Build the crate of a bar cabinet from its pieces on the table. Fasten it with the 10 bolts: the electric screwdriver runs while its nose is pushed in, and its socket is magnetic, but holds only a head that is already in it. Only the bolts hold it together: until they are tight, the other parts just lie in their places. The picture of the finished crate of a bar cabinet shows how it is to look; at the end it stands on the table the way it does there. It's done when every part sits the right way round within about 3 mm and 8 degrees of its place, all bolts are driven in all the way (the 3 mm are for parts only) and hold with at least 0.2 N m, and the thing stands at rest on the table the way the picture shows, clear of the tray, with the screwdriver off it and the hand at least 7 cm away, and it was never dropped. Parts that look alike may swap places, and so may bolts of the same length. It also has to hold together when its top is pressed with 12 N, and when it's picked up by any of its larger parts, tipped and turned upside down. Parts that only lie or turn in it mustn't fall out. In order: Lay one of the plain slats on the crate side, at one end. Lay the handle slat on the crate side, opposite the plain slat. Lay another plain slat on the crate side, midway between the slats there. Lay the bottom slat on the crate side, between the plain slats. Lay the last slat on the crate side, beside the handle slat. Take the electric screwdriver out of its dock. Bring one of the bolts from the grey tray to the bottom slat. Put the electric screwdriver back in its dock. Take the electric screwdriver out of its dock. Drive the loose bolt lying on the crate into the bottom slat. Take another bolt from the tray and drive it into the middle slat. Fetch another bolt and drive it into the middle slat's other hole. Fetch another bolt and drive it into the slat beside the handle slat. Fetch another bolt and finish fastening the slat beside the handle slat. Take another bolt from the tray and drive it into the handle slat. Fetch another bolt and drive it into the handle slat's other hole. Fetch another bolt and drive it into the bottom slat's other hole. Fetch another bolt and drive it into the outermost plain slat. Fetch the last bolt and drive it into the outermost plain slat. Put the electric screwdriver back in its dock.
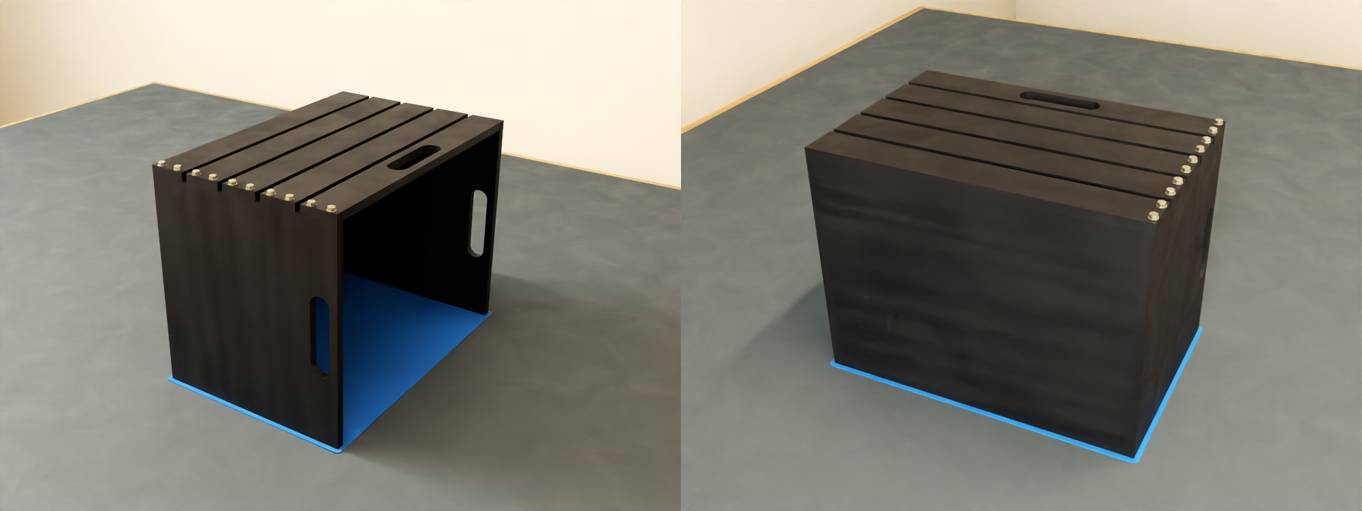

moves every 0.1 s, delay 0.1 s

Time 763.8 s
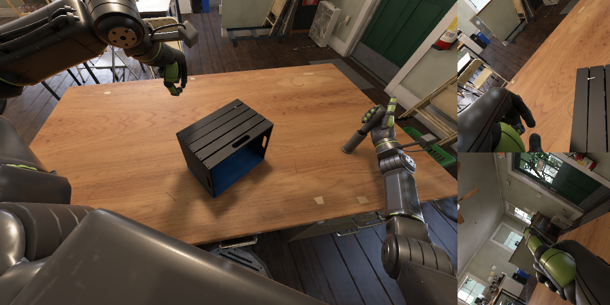C553 R622601376438480576577499563000t567594579i522549585m505545580r488543577l470555580e596606259 L468570356502600501482501402002t518465606i518440608m506456574r490460566l479461559e392542310

Rm500499496l500499499
Ri500499497r500499497
Ri500499497m500499496l500499499
Rr500500497
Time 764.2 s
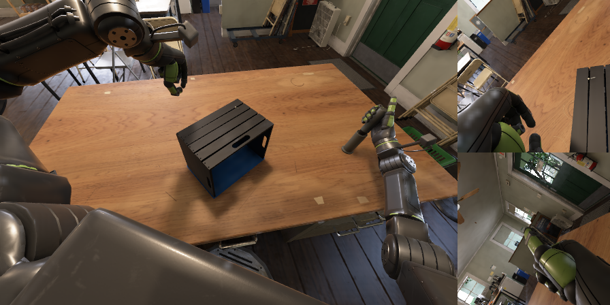C553 R622601376438481576577498563000t567594579i522548584m505544580r488541576l470554579e596606259 L468570356502600501482501402002t518465606i518440608m506456574r490460566l479461559e392542310

Ri500499496m500499496r500500496
Rl500499499
R499498501i500499496m500499496
Rr500500497
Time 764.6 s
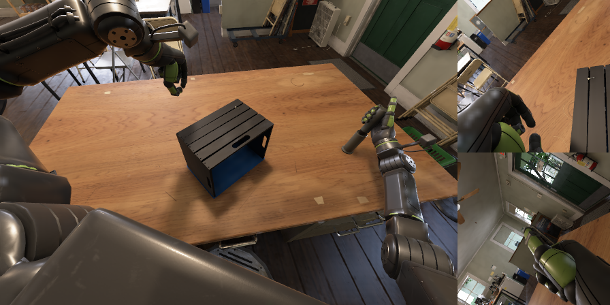C553 R622601376438480576577498563000t567594579i522548584m505543579r489541575l470553578e596606259 L468570356502600501482501402002t518465606i518440608m506456574r490460566l479461559e392542310

R500498502i500499496m500499496l501499499
Rr500500497
R499498502i500499496m500500495
Rm500500495r500500496l500499499
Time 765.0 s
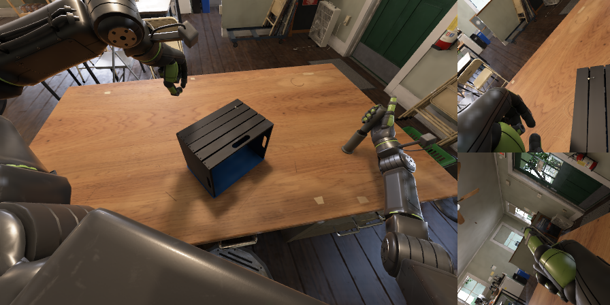C553 R622601376438480576577498563000t567594579i522547583m505542579r489540575l471552578e596605260 L468570356502600501482501402002t518465606i518440608m506456574r490460566l479461559e392542310

Ri500499496
hold
Rm500500495r500500496l500499499
Ri500499496
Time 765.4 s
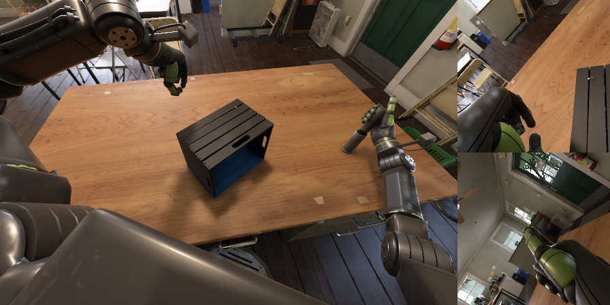C553 R622601377438481576577498563000t567594579i522546583m505542578r489539574l471551577e596605260 L468570356502600501482501402002t518465606i518440608m506456574r490460566l479461559e392542310

hold
Rm500500495r500500496l500499499
R499498500i500499496
R498497499502499499500
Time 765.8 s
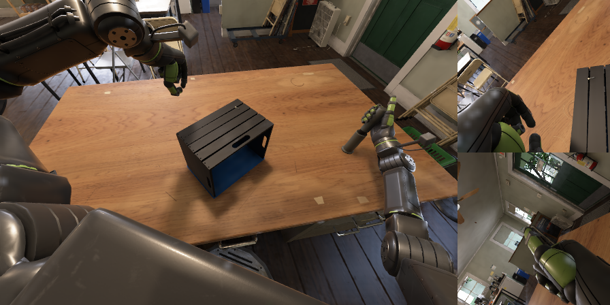C553 R622601377438481576577498563000t567594579i522546582m505542578r489539574l471551577e596605260 L468570356502600501482501402002t518465606i518440608m506456574r490460566l479461559e392542310

R498496497503499498500m500500495r500500496l500499499
R497494496504499496500
R497489496504500496500i500499496
R498482497504500497500m500500495
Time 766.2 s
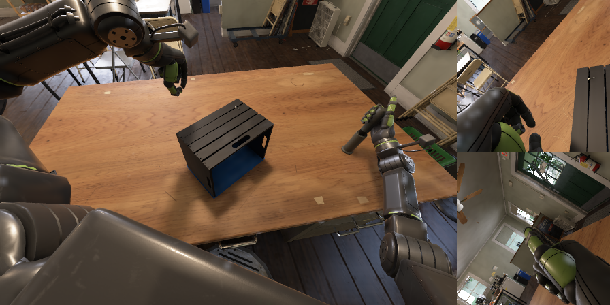C553 R621600376437480575577496563000t567595579i522546582m505541577r489538573l470550577e595606260 L468570356502600501482501402002t518465606i518440608m506456574r490460566l479461559e392542310

R499476497503499498500
R499468497
R499462497
R499459498500500499500
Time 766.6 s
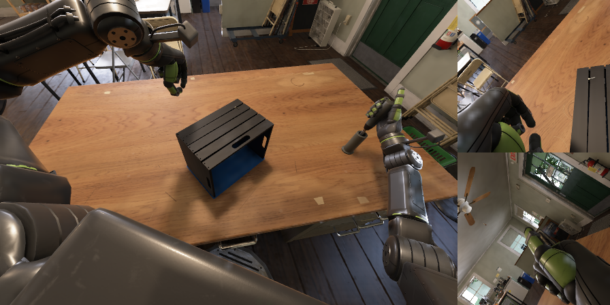C554 R621591375436479574577490563000t567595579i522545582m505541577r489538573l470550577e597606257 L468570356502600501482501402002t518465606i518440608m506456574r490460566l479461559e391542309

R500459499e523485493
R499460499
R499466498m500500495
R499474499
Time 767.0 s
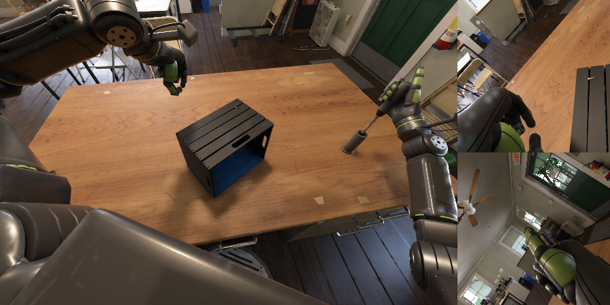C553 R620574375436480574577490563000t567595579i522545582m505541577r489538573l470550577e606600254 L468570356501600501482501402002t518465606i518440608m506456574r490460566l479461559e391542309

R500485499r500500496
R500493499
hold
hold
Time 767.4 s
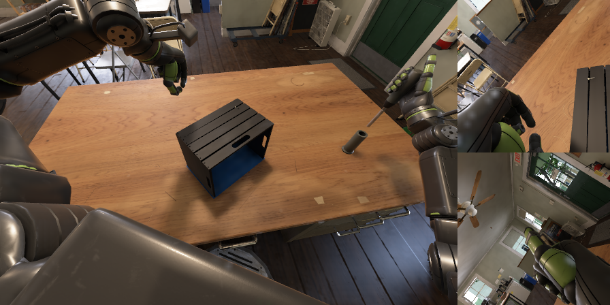C553 R620567375436480574577490563000t567595579i522545582m505541577r489537572l470550577e609597254 L468570356502600501482501402002t518465606i518440608m506456574r490460566l479461559e391542309

hold
Rm500500495
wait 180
B496505494
B489516480
B480529463
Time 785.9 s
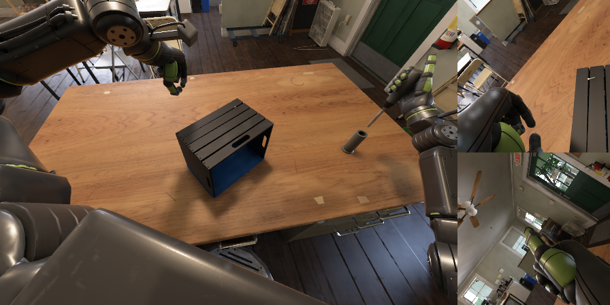C554 R620568375436480574577490563000t567595579i522545582m505540577r489537572l470550577e608597253 L468570356501600501482501402002t518465606i518440608m506456574r490460566l479461559e391542309

B473538451
B470542447
B471540450
B477532460
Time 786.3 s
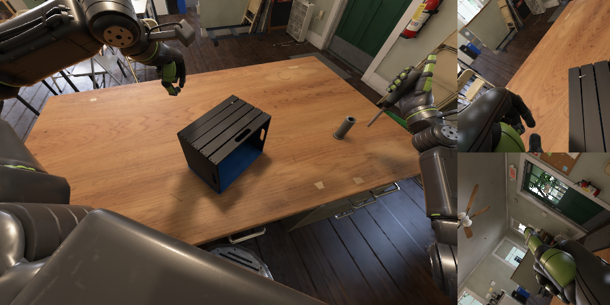C554 R619567374436480574577490564000t567595579i522545582m505540577r489537572l470550577e606597250 L467570355501600501482501402002t518465606i518440608m506456574r490460566l479461559e389542310

R504502503499500500500i500499496 B487519476
hold
hold
hold
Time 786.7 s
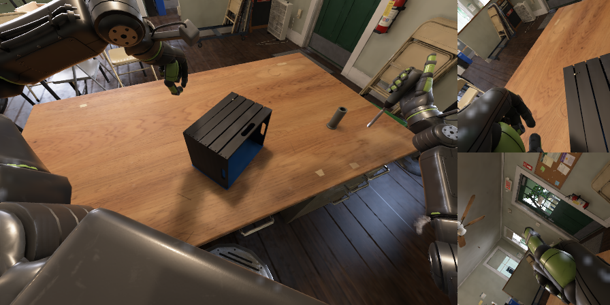C553 R621566375436480574577490563000t567595579i522545582m505540577r489537572l470550577e611596254 L469570356502600501482501402002t518465606i518440608m506456574r490460566l479461559e394542311

hold
hold
hold
hold
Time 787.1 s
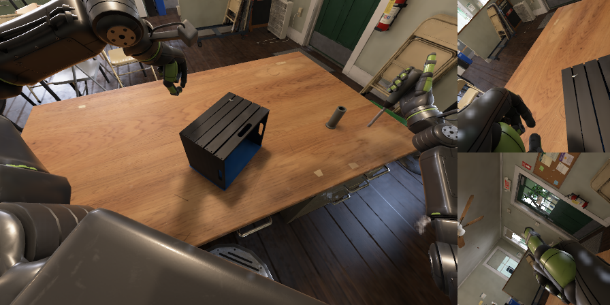C554 R620568375436480574577490563000t567595579i522545582m505540577r489537572l470550577e609596253 L468570356501600501482501402002t518465606i518440608m506456574r490460566l479461559e390542309

hold
hold
hold
hold
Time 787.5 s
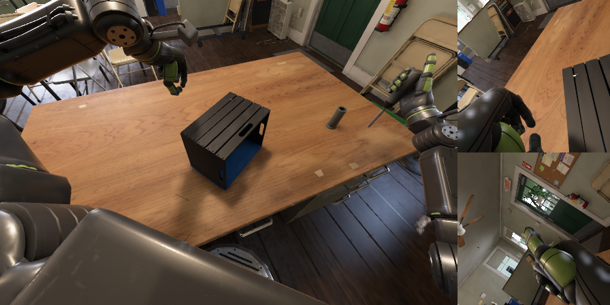C553 R620567375436480574577490563000t567595579i522545582m505540577r489537572l470550577e609596254 L468570356501600501482501402002t518465606i518440608m506456574r490460566l479461559e391542309

hold
hold
hold
hold
hold
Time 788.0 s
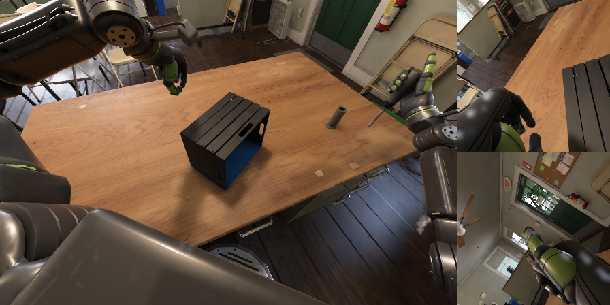C553 R620567375436480574577490563000t567595579i522545582m505540577r489537572l470550577e609596254 L468570356502600501482501402002t518465606i518440608m506456574r490460566l479461559e391542309

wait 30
R495497500500499500500 L502501502
R487495501500497500500 L507504506501501500500
R473491503500495499500 L515508513503502500500
R461488505499492499500 L523513520504502499500
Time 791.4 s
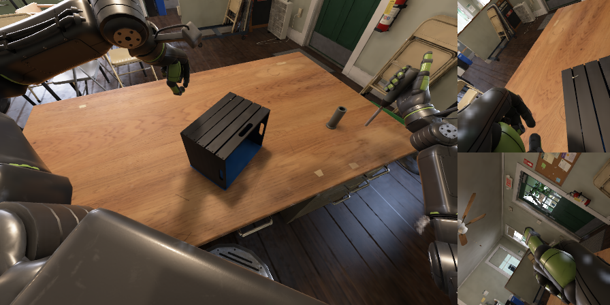C553 R617566376434480572575490566000t567595579i522545582m505540577r489537572l470550577e609596254 L470571358501600502481502402002t518465606i518440608m506456574r490460566l479461559e392542311

R453485506500490500500 L528517525505502499500
R451485507500489500500m500500495 L531518527505503499500
R448485507500489500500 L532519527505503499500
R448483507500489499500e498488515 L532519527506503499500e526504519
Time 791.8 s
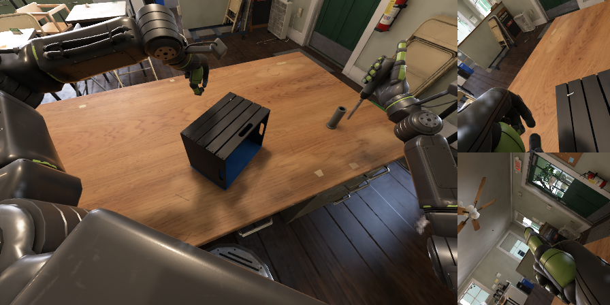C553 R599562378425480564566490574000t567595579i522545582m505540576r489537572l470550577e609594257 L481578368502600507478507403002t518465606i518440608m506456574r490460566l479461559e401543319

R447484506500489499500 L530519526506503499500
R447484505500488499500 L530518525506502499500
R446485506499488499500 L525515521505502499500
R448484507499489500500e489487523 L517510515
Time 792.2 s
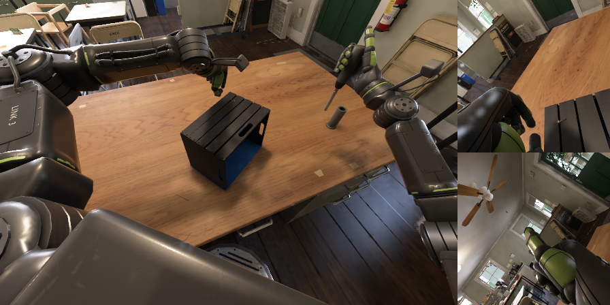C554 R573555381415480548551490586000t567595579i522545582m505540576r489537572l470550577e607590263 L496587381504599515474515405002t518465606i518440608m506456574r490460566l479461559e412546326

R447483507500489500500 L509505508502501499500
R447482507500489499500m500500495e481488526
R447483507500489499500e478487526
R448484508500489500500
